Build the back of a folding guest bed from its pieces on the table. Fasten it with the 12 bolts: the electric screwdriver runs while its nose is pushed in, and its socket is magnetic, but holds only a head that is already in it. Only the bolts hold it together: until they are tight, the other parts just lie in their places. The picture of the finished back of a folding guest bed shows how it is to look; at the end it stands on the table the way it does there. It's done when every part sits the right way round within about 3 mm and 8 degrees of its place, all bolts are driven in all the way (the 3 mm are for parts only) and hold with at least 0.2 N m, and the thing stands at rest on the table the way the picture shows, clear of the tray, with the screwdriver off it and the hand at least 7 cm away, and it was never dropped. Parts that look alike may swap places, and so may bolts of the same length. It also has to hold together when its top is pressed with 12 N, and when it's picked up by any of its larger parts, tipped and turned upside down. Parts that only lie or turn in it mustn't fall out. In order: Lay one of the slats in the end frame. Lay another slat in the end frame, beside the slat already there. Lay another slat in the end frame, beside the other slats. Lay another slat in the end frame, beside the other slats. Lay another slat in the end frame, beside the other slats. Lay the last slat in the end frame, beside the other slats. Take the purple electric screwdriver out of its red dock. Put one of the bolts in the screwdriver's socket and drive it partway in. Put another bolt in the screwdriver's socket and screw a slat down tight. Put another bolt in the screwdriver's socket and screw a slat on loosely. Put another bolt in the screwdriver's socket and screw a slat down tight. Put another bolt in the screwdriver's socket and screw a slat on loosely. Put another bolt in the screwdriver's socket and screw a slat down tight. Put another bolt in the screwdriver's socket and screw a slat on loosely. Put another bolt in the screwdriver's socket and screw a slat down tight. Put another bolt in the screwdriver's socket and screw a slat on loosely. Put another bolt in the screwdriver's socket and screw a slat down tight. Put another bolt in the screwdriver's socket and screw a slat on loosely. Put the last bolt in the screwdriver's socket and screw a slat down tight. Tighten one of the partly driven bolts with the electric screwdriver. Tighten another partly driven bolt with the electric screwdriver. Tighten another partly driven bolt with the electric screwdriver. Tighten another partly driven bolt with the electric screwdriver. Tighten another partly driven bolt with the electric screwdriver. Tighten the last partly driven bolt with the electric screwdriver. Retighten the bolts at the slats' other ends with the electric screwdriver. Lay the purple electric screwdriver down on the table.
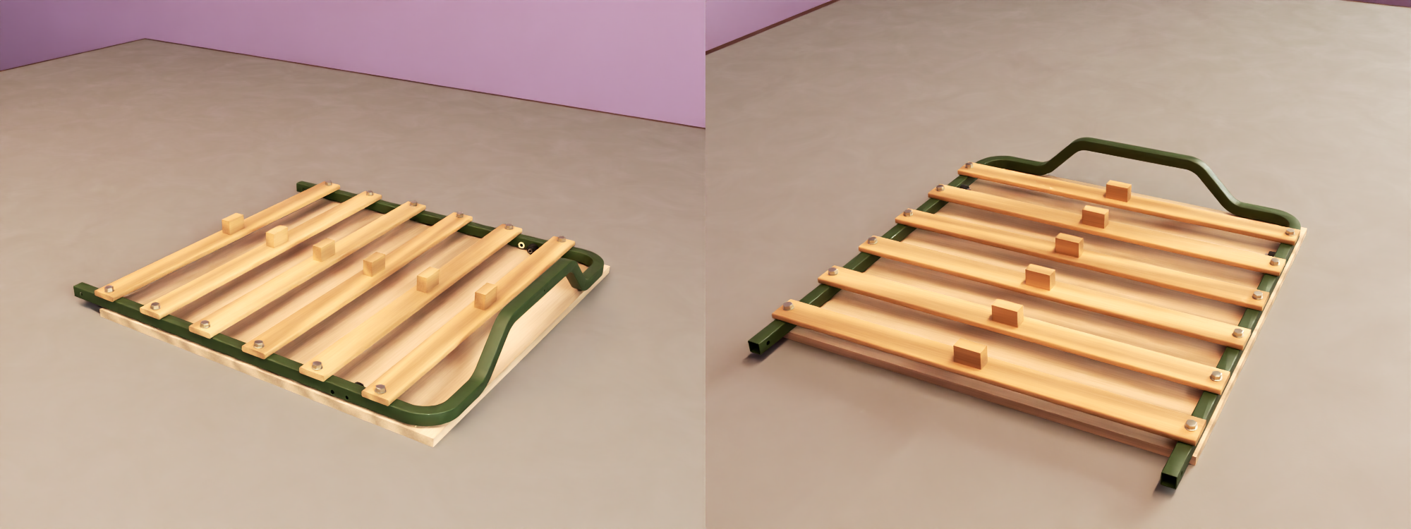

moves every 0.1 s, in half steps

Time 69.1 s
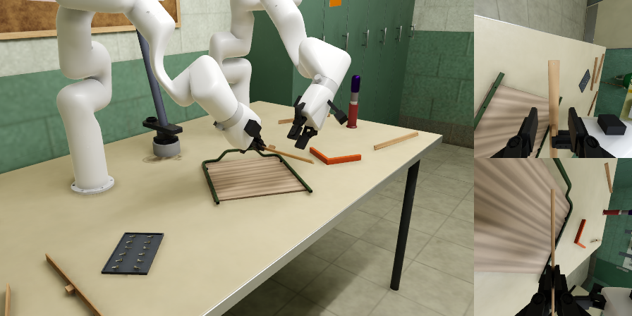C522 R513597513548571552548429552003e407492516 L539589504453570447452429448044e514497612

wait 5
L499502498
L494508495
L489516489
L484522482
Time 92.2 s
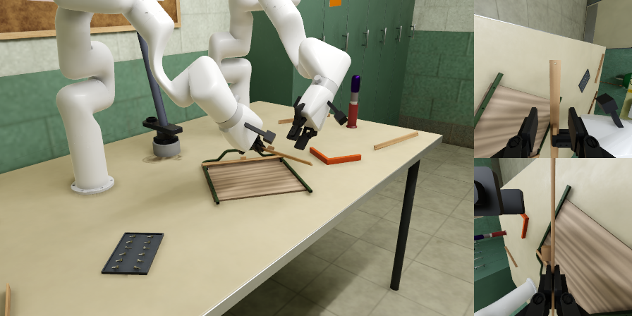C522 R513596514549571551451571449003e407492515 L539590504452570447452429448043e512497610

R502498503
R499500498500500500500
hold
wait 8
L499502498
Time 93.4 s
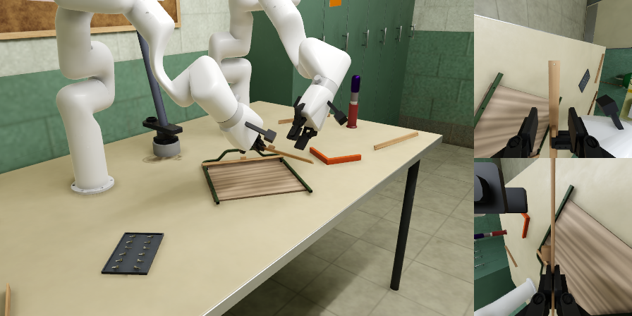C522 R514596514549571551452571448003e407492515 L539590504452570447452429448043e512497610

L496506495
L489514489
L484520482
L482524481499500498500
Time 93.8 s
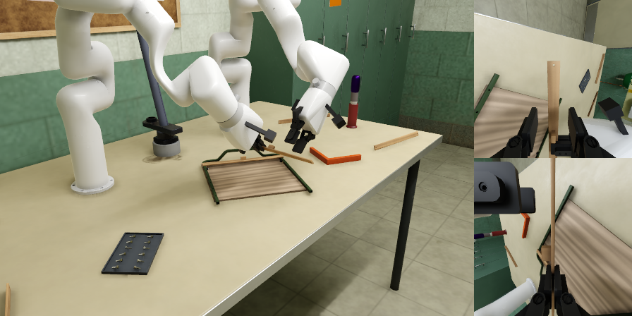C522 R514596514549571551452571448003e407492515 L536592501452570447452429449043e512498608

L485524481
L486518485
L490514490
L496508495
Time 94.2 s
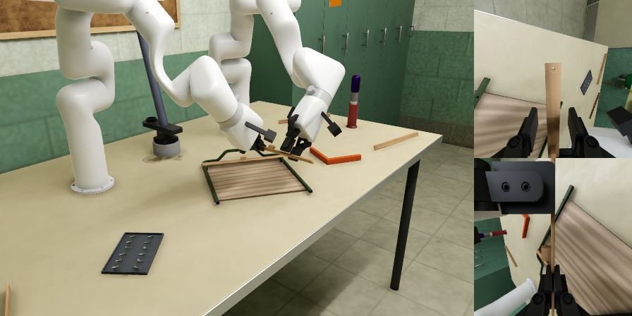C522 R514596514549571551452571448003e407492515 L534596498453570447452429449043e512500605

hold
hold
L501500502500498500460
L501500502500498500460
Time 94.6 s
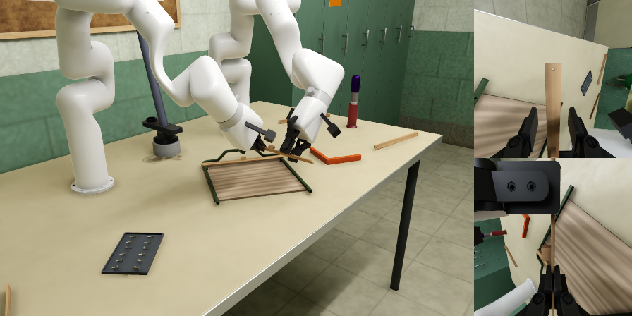C522 R514596514549570551452571448003e407492515 L533597498453570447452429449043e512500605

L500500500500500500460
L500498500500500500460
L500500500500500500467
hold
